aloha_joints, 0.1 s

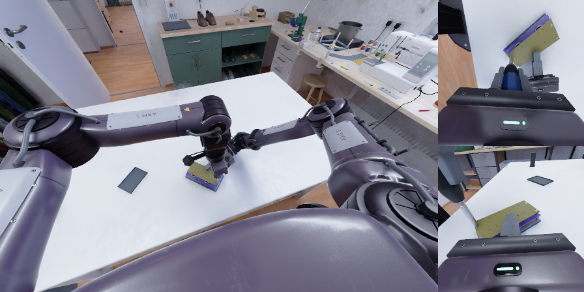R joints 75 41 -130 75 13 60 -124, 445 -80 46, -24 92 -30, 97 26 1, 0. L joints 91 -3 -96 92 -84 0 95, 368 -99 140, 0 -1 -100, 100 1 0, 28. Torso joints 711. Base. Camera 122 -25 653, 56 -19 -81, -33 -95 0
[1.581, -0.048, -1.668, 1.610, -1.462, -0.002, 1.664, 0.26, 1.304, 0.707, -2.264, 1.316, 0.232, 1.049, -2.169, 0.00, 0.711, 0.000, 0.000, 0.000]

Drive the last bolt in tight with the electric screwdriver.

[1.597, -0.054, -1.684, 1.606, -1.443, 0.018, 1.665, 0.00, 1.293, 0.698, -2.268, 1.299, 0.230, 1.045, -2.172, 0.04, 0.715, 0.000, 0.000, 0.000]
